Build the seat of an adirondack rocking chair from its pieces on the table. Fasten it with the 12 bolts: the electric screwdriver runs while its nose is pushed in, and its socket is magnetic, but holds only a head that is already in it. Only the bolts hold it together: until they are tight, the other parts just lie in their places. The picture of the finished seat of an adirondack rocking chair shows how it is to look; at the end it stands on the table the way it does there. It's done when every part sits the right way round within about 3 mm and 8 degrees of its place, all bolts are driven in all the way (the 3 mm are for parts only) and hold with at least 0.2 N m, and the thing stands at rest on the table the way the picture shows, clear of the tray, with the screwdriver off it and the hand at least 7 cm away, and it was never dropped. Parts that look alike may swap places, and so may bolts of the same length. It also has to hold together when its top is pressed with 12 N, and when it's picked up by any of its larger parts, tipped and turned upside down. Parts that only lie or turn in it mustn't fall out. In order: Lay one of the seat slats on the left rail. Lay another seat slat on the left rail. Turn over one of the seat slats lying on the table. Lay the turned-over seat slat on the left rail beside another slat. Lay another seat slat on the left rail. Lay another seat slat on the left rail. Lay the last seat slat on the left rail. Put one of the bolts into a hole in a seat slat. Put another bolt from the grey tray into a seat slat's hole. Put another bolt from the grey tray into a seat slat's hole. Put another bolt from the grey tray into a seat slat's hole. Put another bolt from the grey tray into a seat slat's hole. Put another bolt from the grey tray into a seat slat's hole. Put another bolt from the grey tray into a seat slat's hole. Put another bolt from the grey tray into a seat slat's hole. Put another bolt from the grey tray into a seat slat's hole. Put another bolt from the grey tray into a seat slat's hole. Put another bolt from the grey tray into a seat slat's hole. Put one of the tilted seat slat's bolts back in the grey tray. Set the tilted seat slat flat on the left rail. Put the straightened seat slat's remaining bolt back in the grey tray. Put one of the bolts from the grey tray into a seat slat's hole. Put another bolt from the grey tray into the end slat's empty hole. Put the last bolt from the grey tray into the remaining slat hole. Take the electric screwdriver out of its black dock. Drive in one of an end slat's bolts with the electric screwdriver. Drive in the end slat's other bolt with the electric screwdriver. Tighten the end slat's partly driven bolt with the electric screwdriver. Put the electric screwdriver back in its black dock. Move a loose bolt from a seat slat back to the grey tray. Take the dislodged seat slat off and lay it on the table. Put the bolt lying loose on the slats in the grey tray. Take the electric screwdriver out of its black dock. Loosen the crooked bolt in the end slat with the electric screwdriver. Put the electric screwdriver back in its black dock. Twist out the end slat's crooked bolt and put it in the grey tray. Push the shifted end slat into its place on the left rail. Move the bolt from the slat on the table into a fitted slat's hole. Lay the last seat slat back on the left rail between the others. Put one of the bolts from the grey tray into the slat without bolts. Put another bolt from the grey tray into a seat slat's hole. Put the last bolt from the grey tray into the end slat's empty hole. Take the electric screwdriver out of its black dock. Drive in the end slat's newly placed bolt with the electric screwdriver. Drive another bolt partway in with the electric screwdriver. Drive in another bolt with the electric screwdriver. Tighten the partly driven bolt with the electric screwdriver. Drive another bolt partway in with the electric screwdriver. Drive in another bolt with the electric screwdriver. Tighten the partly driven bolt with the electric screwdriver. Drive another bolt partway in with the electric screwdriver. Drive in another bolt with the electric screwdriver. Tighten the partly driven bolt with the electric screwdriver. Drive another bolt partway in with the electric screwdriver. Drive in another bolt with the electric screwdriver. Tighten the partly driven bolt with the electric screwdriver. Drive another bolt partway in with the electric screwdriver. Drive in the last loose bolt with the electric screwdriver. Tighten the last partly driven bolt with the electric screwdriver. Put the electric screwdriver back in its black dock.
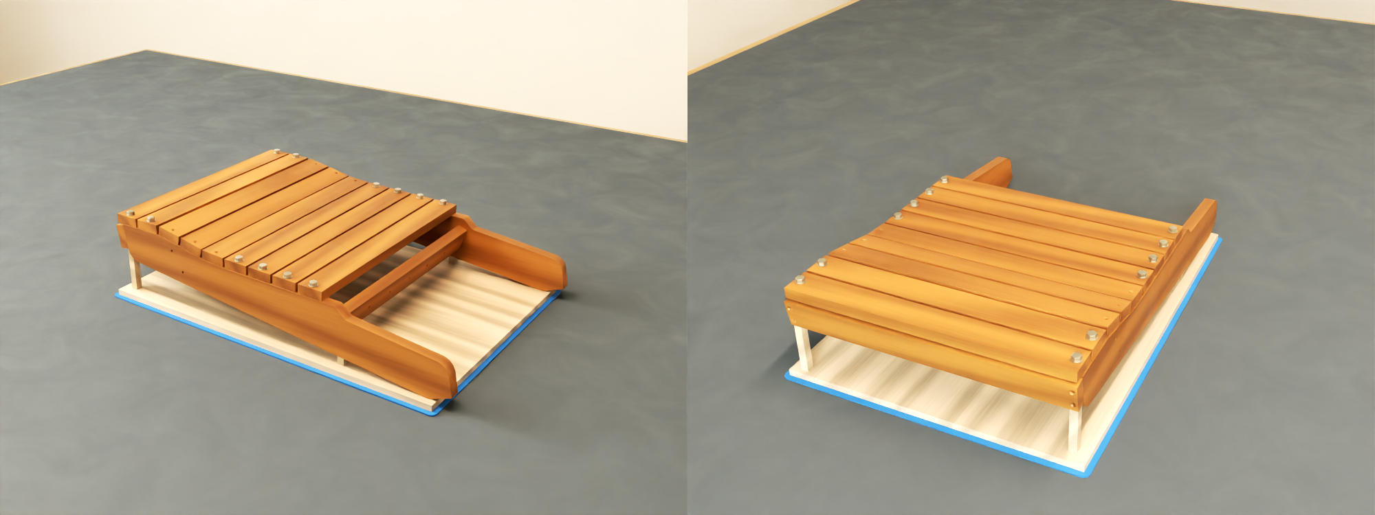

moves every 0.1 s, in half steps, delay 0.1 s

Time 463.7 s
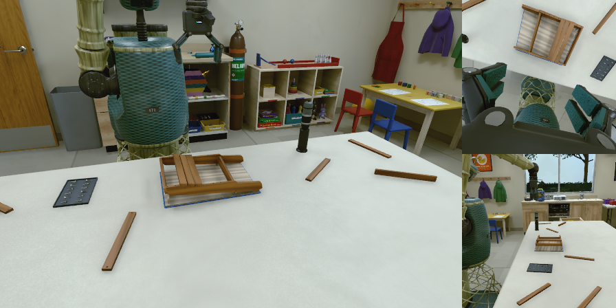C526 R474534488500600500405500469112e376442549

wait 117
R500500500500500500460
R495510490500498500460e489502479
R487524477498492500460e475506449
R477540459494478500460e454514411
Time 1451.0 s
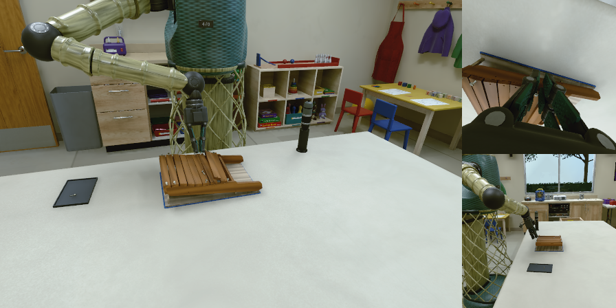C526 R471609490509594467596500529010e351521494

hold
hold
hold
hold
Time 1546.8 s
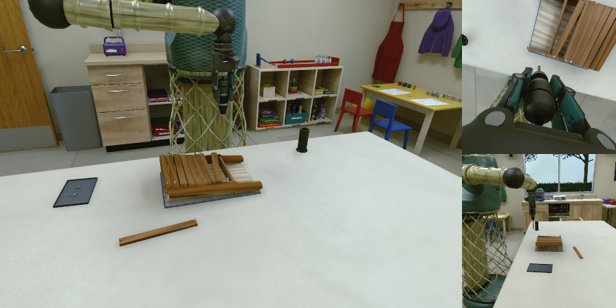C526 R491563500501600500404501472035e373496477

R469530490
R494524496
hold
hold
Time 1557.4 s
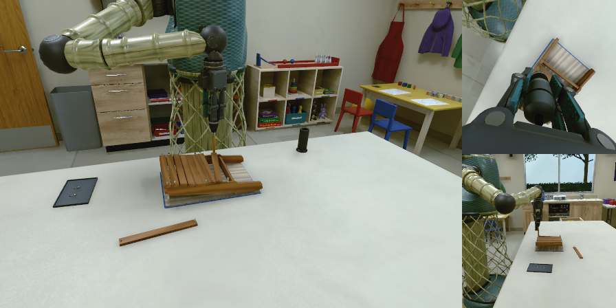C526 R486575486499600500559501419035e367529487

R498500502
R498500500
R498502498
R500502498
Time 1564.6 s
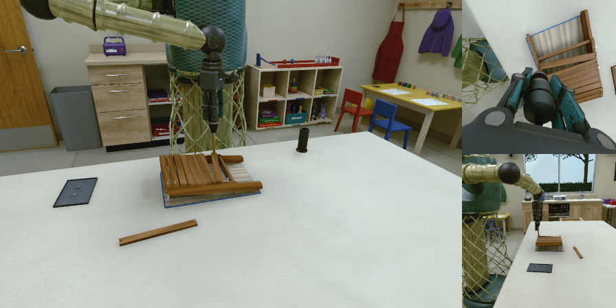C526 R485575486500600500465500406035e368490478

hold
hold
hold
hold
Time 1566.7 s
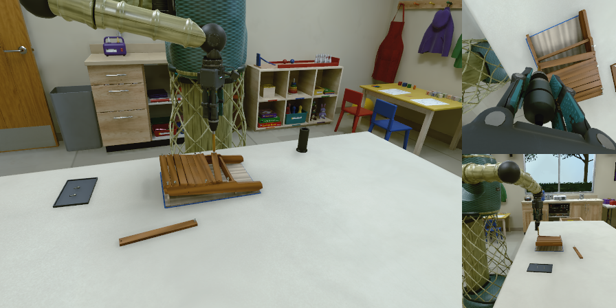C526 R486573486500600500464500407035e368489478

R498498502500546500500
R500494500498572500500e498510502
R502498502500592500500
R502498502500600500500e498522504
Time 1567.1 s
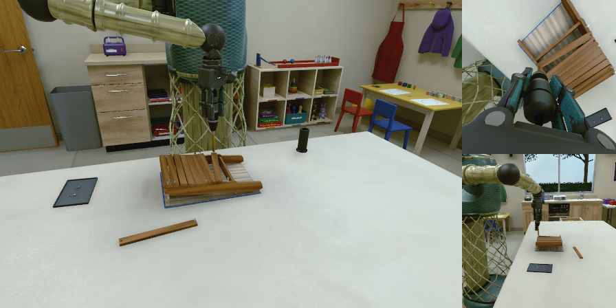C526 R485573486500600500429500430035e368491478

R500500500500600500500
R502500500500600500500e498522502
R502500504500602500500
R502496502500600500500e498522502
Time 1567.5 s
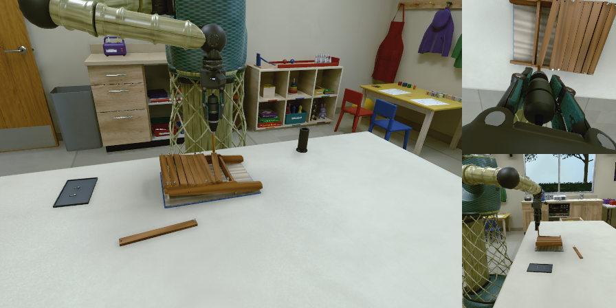C526 R485574486500600500400500498035e367496479

R502494500500602500500
R502500502500600502500e500524504
R502498500500600500500
R502498500500602500500e498526506
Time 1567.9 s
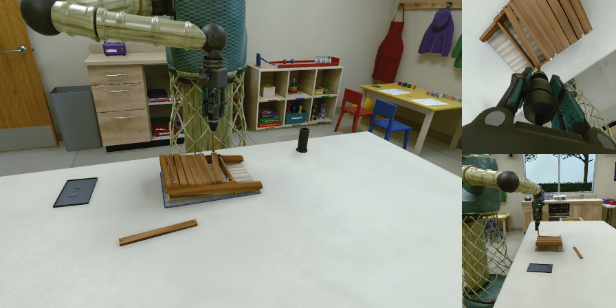C526 R486573486500600500426500567035e367500479

R500500500498602500500
R502498500498604500500e498524504
R502496500500606500500
R500498500500606500500e498528506
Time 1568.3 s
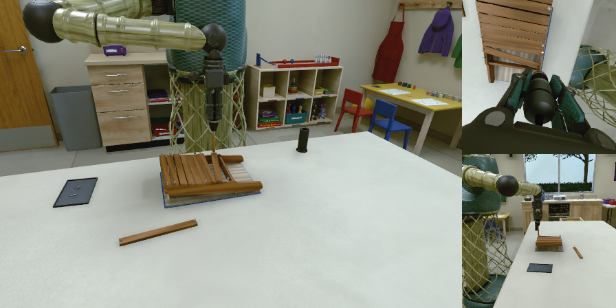C526 R486574486500600500494500600035e366506481

R500498498500606500500
R500498498500608500500e498528508
R500496498500606500500
R500498500500606500500e498528508
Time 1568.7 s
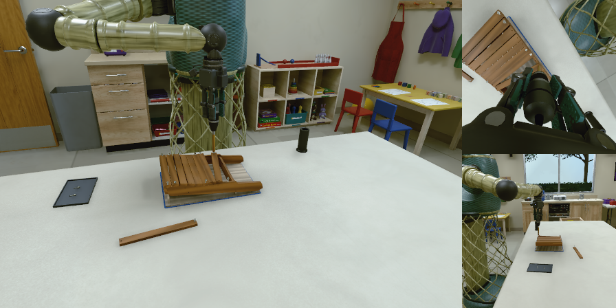C526 R486573486500600501567500574035e366511482

R500498502500606502500
R498498500500608502500e500530508
R500498500498608500500
R500500502498606500500e499532510
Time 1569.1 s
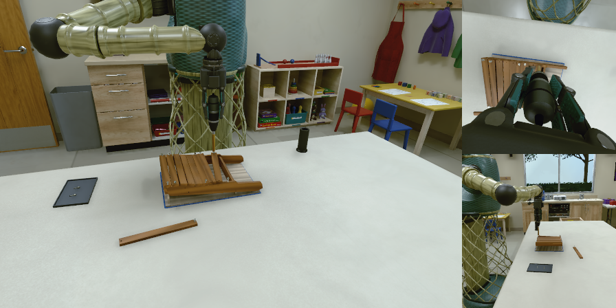C526 R486574486500600501600500503035e365517484

R500498502500608500500
R498498500500596500500e501530510
R500498500500576500500
R500500502500548500500
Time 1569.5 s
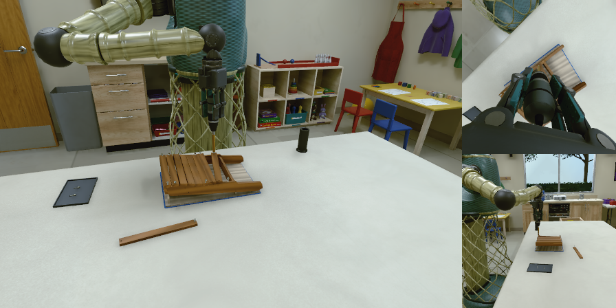C526 R485574486500600500580500440035e365524486

R500500502500522502500
hold
R502502502
R500502500500500500500
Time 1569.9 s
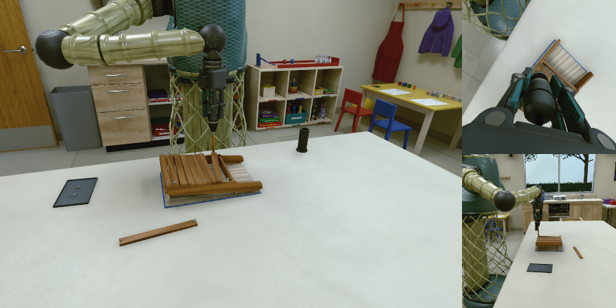C526 R485574486500600500565500424035e365526486

hold
R500500498
hold
R504500500
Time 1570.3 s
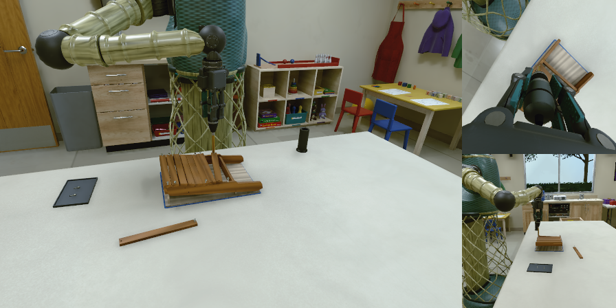C526 R485574486500600501564501424035e365526487

hold
R502500504
hold
R500502504
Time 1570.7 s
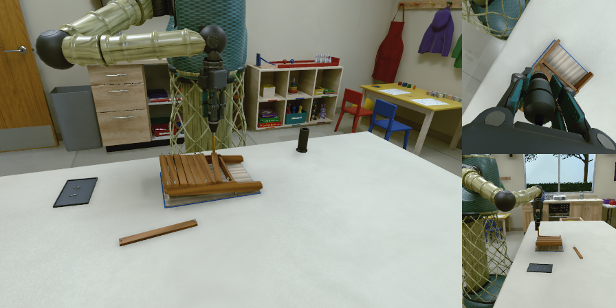C526 R486575486500600500564500424035e366526486

R498500504
R496498502
R496498498
R498498498
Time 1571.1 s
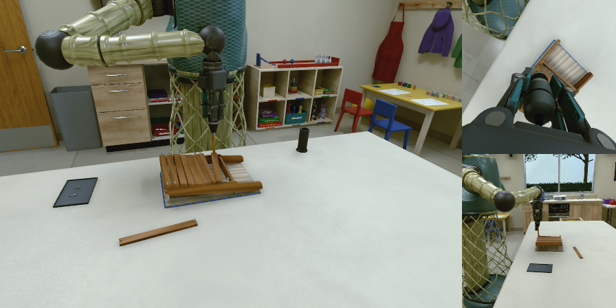C526 R485575486501600500565499424035e365526487

R500498498
R502500500
hold
hold
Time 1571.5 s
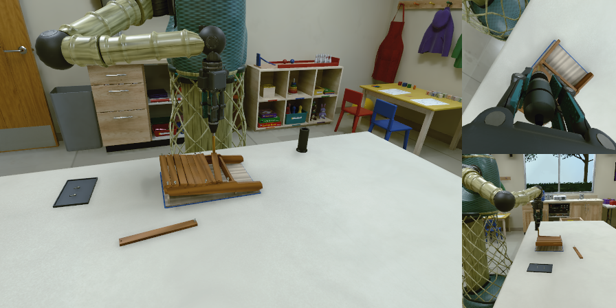C526 R486575486500600500565500424035e365526487

hold
R500500500500490500500
R500500500500470500500e500496498
R500500502500442500500
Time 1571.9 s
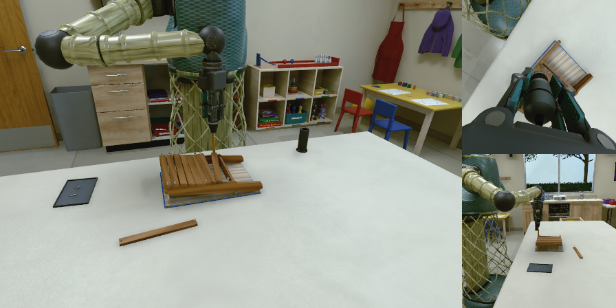C526 R485575486501600501569500427035e365526487

R502500502500416500500e502476492
R502500500500398502500
R502500500500394502500e503470490
R502500500500394500500
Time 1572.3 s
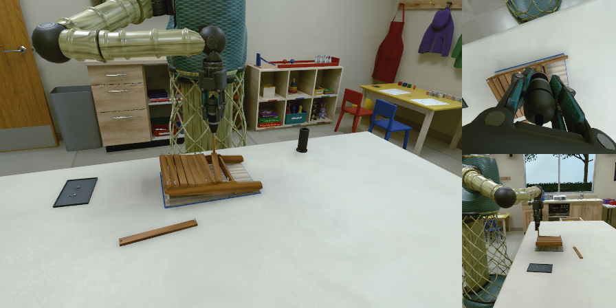C526 R486575486500600500599500484035e365521485

R500500502500396500500e501472490
R500500502500396500500
R502500502500398502500e503474492
R502500500500398502500
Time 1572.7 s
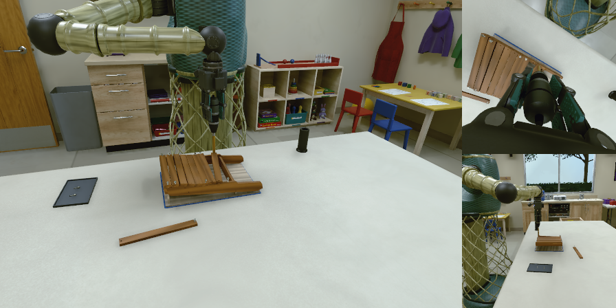C526 R486575486501600500581500558035e365515483

R502500500500400502500e505474492
R500500500500398500500
R500500502500398500500e503476492
R500500502500396500500
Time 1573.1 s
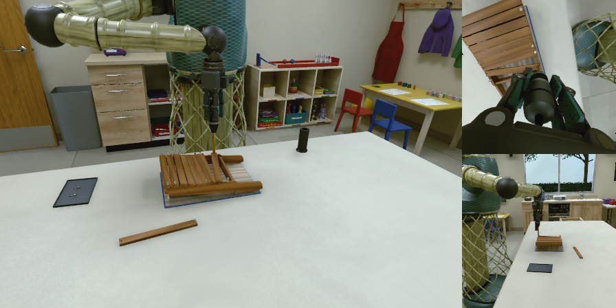C526 R486575486500600500519500598035e366509481

R500498502500398502500e506476494
R500500500500398502500
R500500502500398500500e504476494
R498500500500396500500
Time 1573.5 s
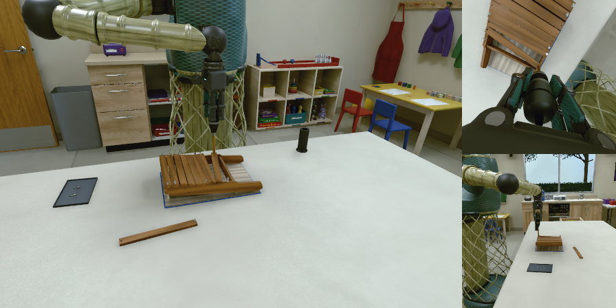C526 R486575486500600500445500584035e367503480

R498498502498398500500e504478496
R500498500500398502500
R500498502498398502500e506478496
R500500500500398500500
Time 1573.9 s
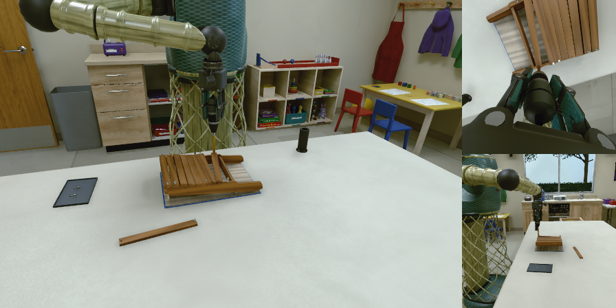C526 R486575486500600500403500523035e367498479

R498500500500396500500e504478496
R500500500500398500500
R500498500498398500500e506480498
R500498500500398500500
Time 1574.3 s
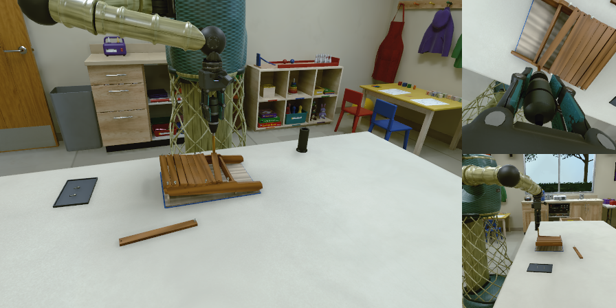C526 R485575486501600500410501457035e368493478

R500500498500406500500e504482498
R500500500500426500500
R500500500500452500500
R500498500500478500500
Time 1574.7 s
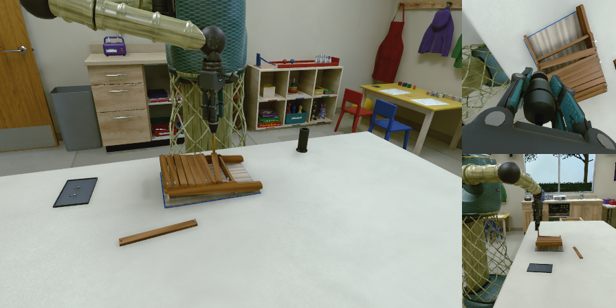C526 R485575486500600500461500408035e368490478

hold
hold
hold
hold
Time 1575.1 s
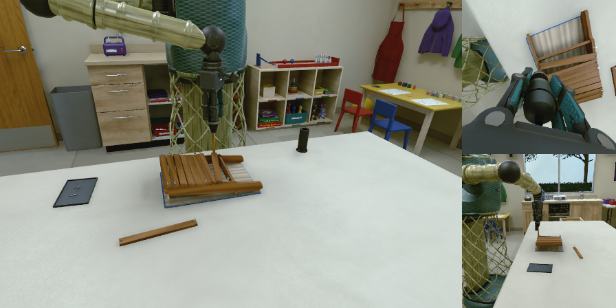C526 R485575486500600500466500406035e369489478

hold
hold
hold
hold
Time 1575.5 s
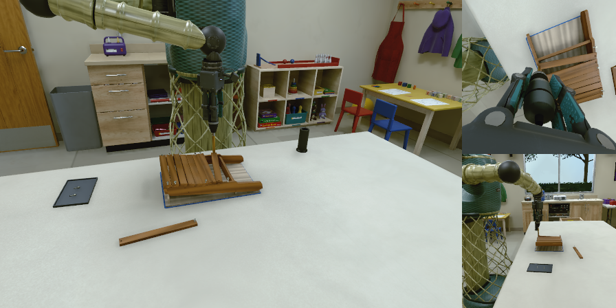C526 R485575486500600500466500406035e369489478

hold
hold
hold
hold
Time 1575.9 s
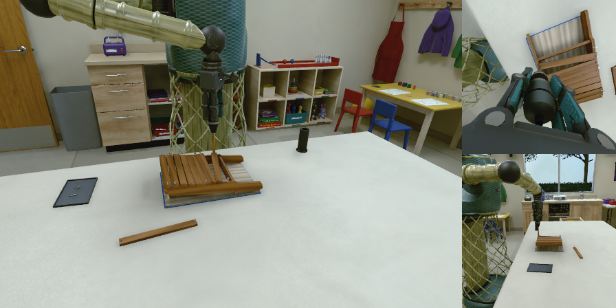C526 R485575486500600500466500406035e369489478

hold
R500498500498502500500
R500496500498504500500
R500492500500504500500
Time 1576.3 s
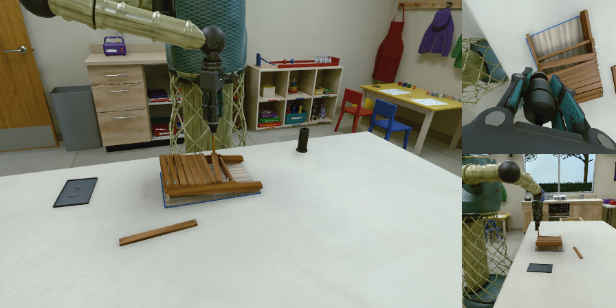C526 R485575486500600500465500406035e369489478

R500486500
hold
hold
hold
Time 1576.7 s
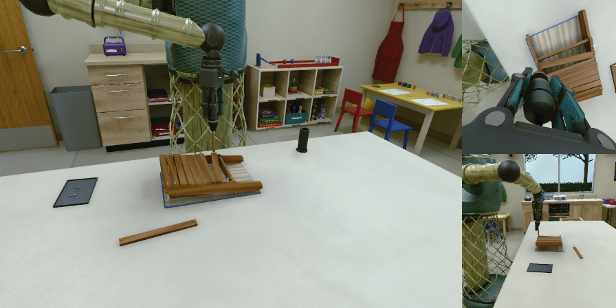C526 R485573486501600500464500407035e368488478

R502498500
hold
R500496502500504500500
R500498502500522500500
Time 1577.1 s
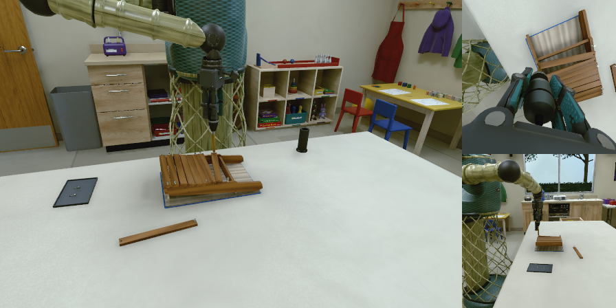C526 R485573486500600500463500407035e368488478

R500498500500546500500e500510500
R502498500500572500500
R500496502500592502500e498518502
R502494502500600502500
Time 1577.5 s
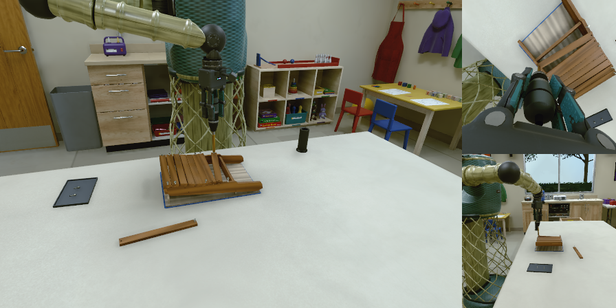C526 R485573486500600500429500430035e368489478

R502500504498602500500e498518502
R502502504498602500500
R500498500500600500500e496520502
R502498500500600500500
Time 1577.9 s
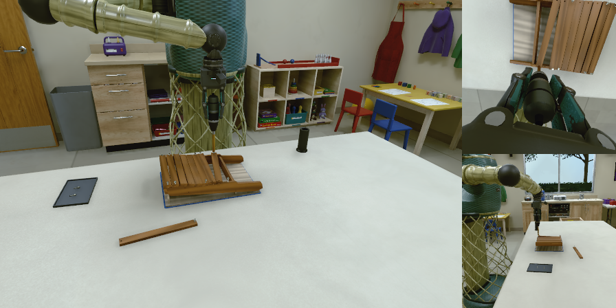C526 R486573487500600500400500498035e368493478

R502498500500602500500e496522504
R502496500500600500500
R502500500500602500500e496522504
R502500502498602500500
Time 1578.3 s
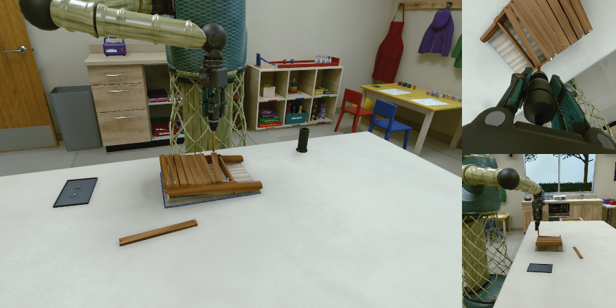C526 R486574486500600500426500567035e367497479

R500496500498602500500e496522502
R500496500500602500500
R500498500500602500500e496524504
R502496498500600500500
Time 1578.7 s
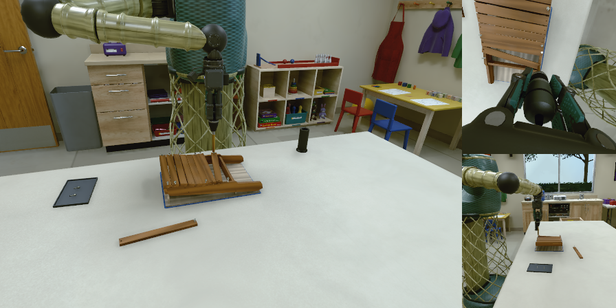C526 R486573486500600500494500600035e367502480

R502500500500602500500e498524506
R500498500500602500500
R500498500498602500500e496524506
R500498500498600500500
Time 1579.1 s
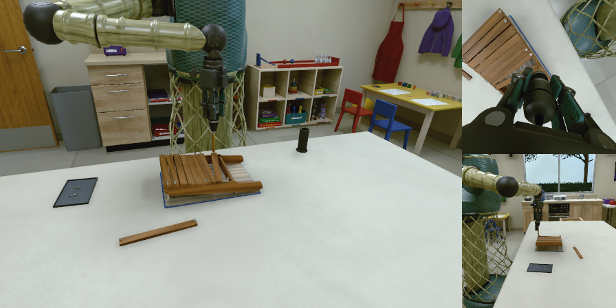C526 R486574486500600501557500582035e366507481

R500498502500602500500e498526506
R500496500500602500500
R500498500500602500500e498526506
R500498498500602500500
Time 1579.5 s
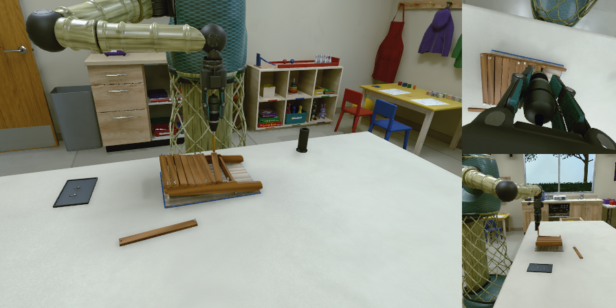C526 R486574486500600500598500520035e365512482

R498498500500600502500e498526508
R498498502500600502500
R500498502498584500500
R500500502498566500500e498520504
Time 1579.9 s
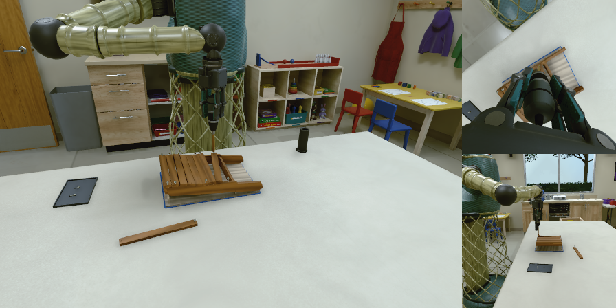C526 R485573486500600501585500448035e365517484

R500498500500538500500
R500500502
R502500500500502500500
R502504502
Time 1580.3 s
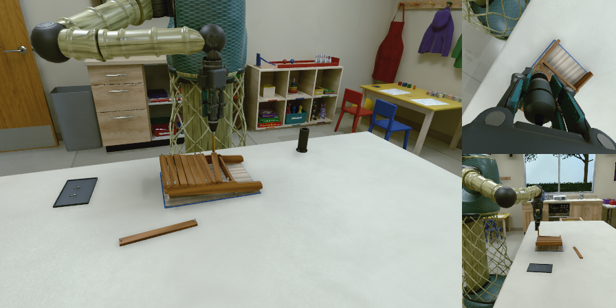C526 R485574486500600500565500424035e365520484

R500502500
R498500498
hold
R502498498
